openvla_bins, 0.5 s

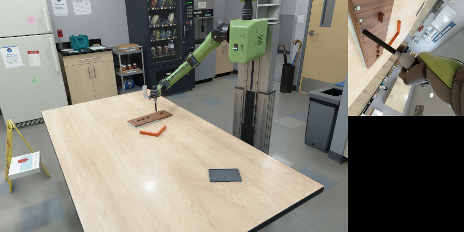R -196 -147 1918, -91 23 -34, 41 37 -83, 0, tips 35 64 102, 20 38 68, 6 37 67, -9 33 62. Base. Camera 778, -4 -92 -40

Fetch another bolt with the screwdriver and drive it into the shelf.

129 130 128 128 129 128 0 128 128 128 128 128 128 128 128 128 128 128 128 128 128 128
